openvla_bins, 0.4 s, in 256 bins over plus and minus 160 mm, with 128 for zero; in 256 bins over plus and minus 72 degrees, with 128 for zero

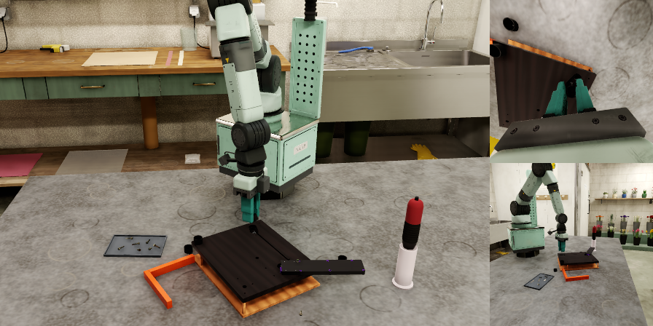R 15 134 1226, 0 91 41, 49 -36 80, 21. Camera 712, 0 -92 -40

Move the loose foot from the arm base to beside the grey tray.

89 122 139 132 127 141 1
